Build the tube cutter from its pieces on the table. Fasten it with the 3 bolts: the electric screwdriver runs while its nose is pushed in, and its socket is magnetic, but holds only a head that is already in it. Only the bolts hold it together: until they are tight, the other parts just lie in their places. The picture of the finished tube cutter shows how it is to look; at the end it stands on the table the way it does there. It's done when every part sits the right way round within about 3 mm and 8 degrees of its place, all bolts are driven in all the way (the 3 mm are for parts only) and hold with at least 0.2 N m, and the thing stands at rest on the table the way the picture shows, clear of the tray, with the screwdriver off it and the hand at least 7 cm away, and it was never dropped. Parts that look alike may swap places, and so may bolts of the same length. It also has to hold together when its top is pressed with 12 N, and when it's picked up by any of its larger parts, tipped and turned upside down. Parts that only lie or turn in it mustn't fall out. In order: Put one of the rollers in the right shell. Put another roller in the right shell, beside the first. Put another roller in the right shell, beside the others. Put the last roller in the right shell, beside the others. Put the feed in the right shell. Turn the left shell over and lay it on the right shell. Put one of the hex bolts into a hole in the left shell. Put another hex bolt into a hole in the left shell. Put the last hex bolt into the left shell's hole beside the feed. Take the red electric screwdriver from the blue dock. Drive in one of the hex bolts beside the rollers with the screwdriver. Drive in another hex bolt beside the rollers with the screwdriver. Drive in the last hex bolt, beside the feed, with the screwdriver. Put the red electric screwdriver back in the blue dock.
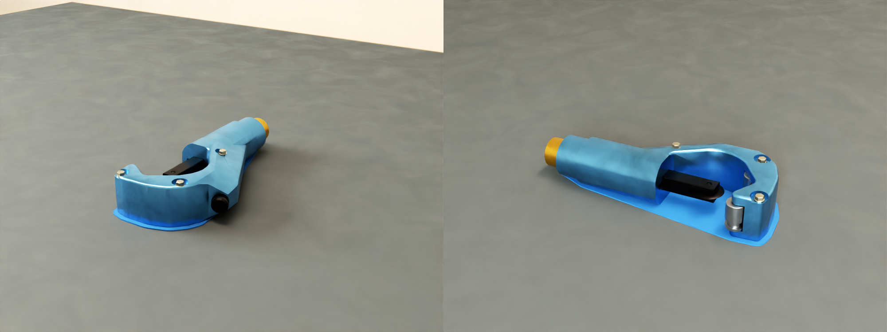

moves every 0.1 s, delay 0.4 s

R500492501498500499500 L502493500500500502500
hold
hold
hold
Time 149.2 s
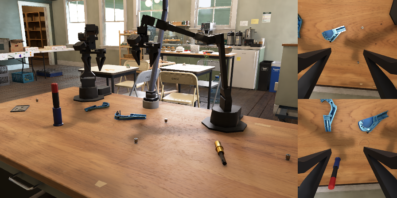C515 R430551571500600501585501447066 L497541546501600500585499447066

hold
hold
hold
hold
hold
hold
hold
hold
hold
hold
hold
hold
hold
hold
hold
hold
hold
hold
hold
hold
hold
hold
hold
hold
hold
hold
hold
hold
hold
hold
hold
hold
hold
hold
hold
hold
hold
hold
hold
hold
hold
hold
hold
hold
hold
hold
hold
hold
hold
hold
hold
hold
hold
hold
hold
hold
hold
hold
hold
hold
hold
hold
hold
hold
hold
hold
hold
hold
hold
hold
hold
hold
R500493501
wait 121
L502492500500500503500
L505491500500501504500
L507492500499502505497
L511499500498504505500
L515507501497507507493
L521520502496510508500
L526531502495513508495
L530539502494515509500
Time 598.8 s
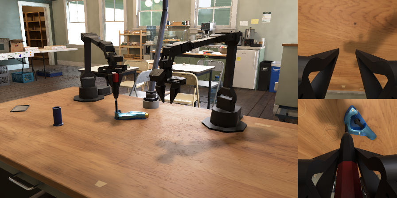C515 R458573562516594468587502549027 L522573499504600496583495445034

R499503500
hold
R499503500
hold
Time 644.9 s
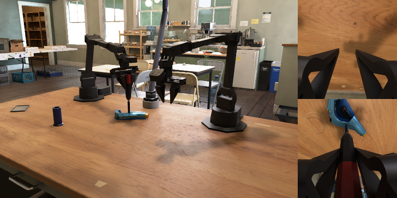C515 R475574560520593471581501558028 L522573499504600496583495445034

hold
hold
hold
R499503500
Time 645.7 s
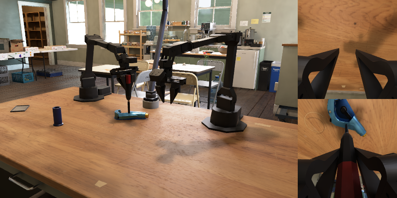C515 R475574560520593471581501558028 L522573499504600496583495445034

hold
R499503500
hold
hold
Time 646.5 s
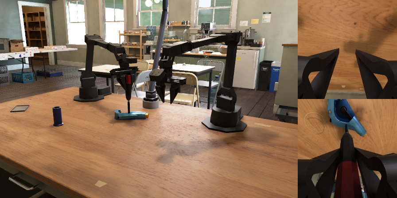C515 R475575560520593471581501558028 L522573499504600496583495445034

R499503499501501500500
hold
R499504499
hold
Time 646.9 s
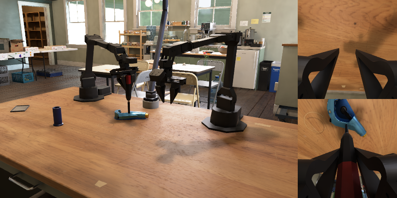C515 R475575560520593471581501559028 L522573499504600496583495445034

hold
hold
hold
hold
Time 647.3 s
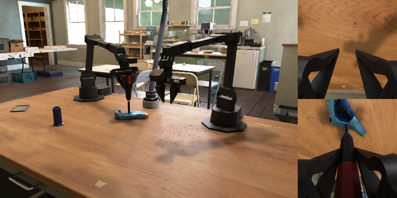C515 R475575560520593471581501559028 L522573499504600496583495445034

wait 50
R500499499500501500500
R501494498499500499500
R501484498497500498500
R501473499495500497500
R501468499494500496500
R501466499
R501464499494500496500
R501461499
R501457498493500496500
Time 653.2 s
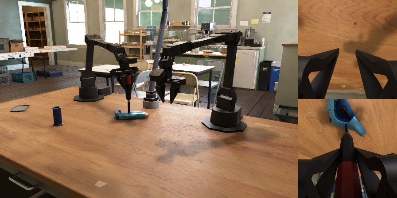C515 R475575560520593471581501559028 L522573499504600496583495445034

R499454497493501495500
R493451496493502495500
R485449494493504495500
R470450492494508496500
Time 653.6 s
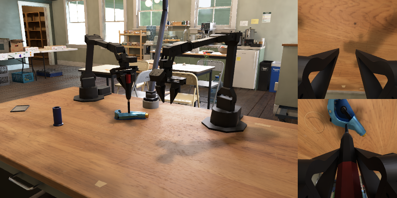C515 R475573560520593471581501559028 L522573499504600496583495445034

R455454490495511497500
R442456488495514497500
R434458487495516498500
R430460488495517498500
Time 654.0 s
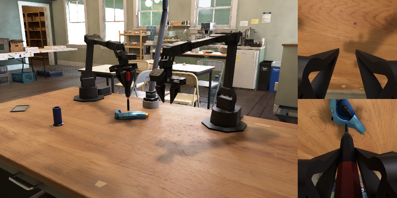C515 R473570559520593470582501558028 L522573499504600496583495445034

R429460488495517498500
R430458488495517498500
R431456487494518498500
R432464485495518498500
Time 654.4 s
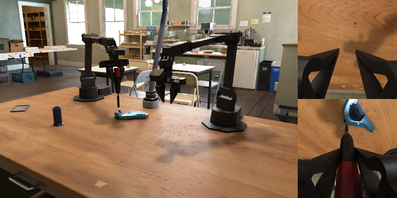C515 R459564555516593468588501547028 L522573499504600496583495445034

R432471482496518499500
R430473482497517499500
R429472482497518500500
R430474482497518500500
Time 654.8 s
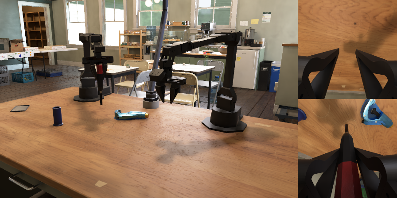C515 R438560551510594466595501530028 L522573499504600496583495445034

R432476483497518500500
R435478484497517500500
R439480485497515500500
R451488489498512500500
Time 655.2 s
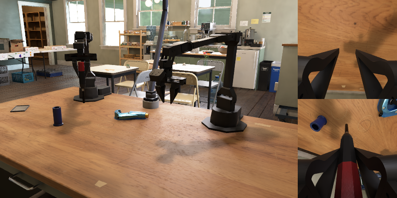C515 R418555545503594465599501512028 L522573499504600496583495445034

R464497493499509500500
R479494498497505500500
R489485502494503501500
R495480503493501501500
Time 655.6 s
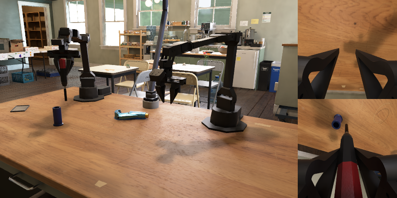C515 R398551540497594465600501494028 L522573499504600496583495445034

hold
hold
hold
hold
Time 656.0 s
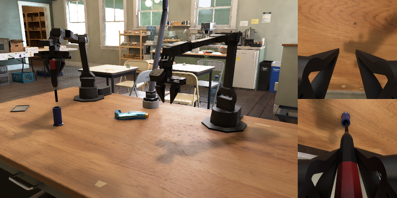C515 R389553539494594466599501487028 L522573499504600496583495445034

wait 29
R499474504
R499477504493500500500
R499481504
R499486504
R499489505
R499491504
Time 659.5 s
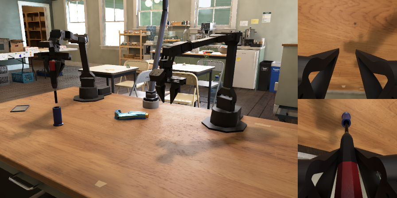C515 R389554539494594466599502487028 L522573499504600496583495445034

R499493504
R499496503
R498504502
R497517500496500500500
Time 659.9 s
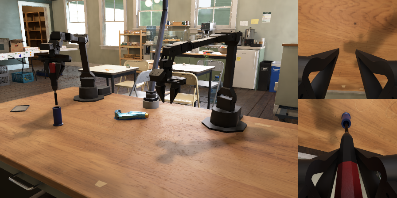C515 R389557539494594466599501487028 L522573499504600496583495445034

R497526499498500500500
R498526498
R499526498
R499523498
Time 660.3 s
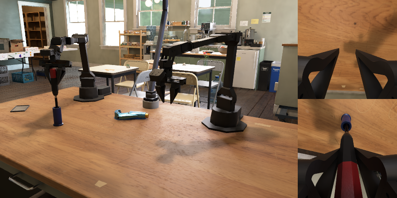C515 R389564539494594466599501487028 L522573499504600496583495445034

R499516499
R499511499
R499506499
R499502499
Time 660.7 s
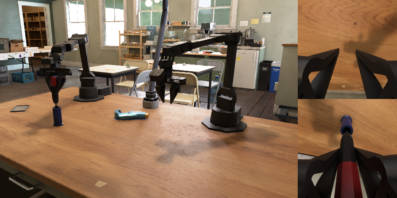C515 R388572539494594465599501487028 L522573499504600496583495445034

hold
hold
hold
hold
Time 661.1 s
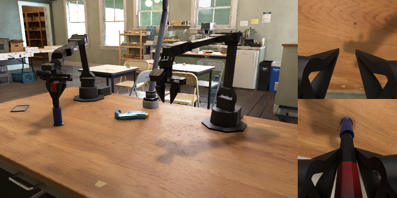C515 R389579539495594466599501488028 L522573499504600496583495445034

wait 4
R499495498498500501520
hold
R499495499
hold
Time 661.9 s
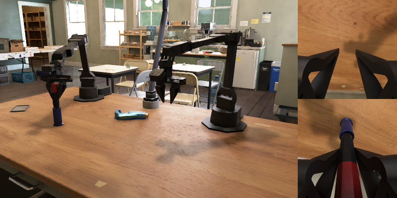C515 R389580539495594466599501488028 L522573499504600496583495445034

hold
hold
hold
hold
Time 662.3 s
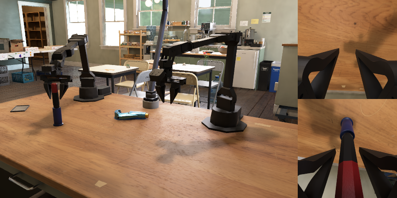C515 R388580539494594465599502488048 L522573499504600496583495445034

R500495499
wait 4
R500490499497500500500
R501478498495500500500
R502467499493500500500
R502461501
R503453504
R503448507
R503445509
R503444511
R503445512
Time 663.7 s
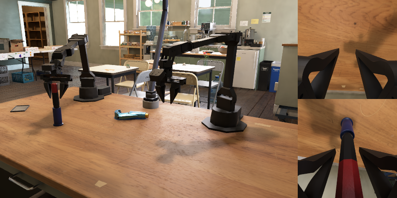C515 R388579539494593465599501488048 L522573499504600496583495445034

R503449512
R503454510
R502461506
hold
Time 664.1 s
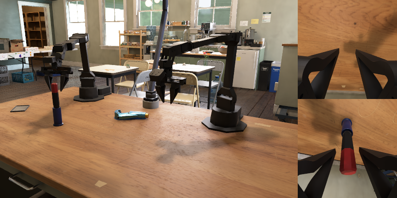C515 R389570543494593465599501487048 L522573499504600496583495445034

R501472502
hold
hold
R501475501
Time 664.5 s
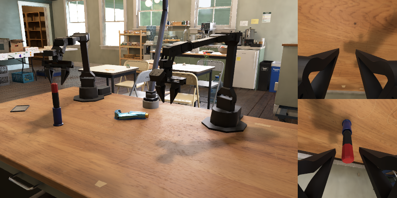C515 R389564545494593464599501487048 L522573499504600496583495445034

hold
hold
hold
hold
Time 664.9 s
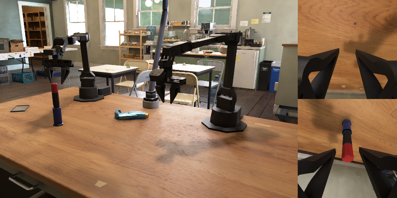C515 R389563545494593464599501487048 L522573499504600496583495445034

hold
hold
hold
hold
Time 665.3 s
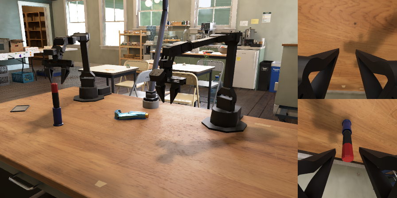C515 R389563546494593464599501487048 L522573499504600496583495445034

hold
hold
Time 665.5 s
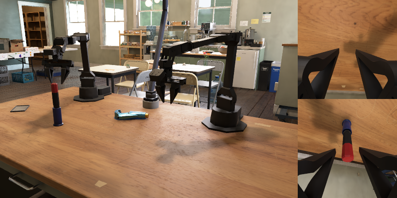C515 R389563546494593464599501487048 L522573499504600496583495445034

hold
hold
hold
hold
hold
hold
hold
hold
hold
hold
hold
R501477501495500500500
hold
hold
hold
R501477500
done
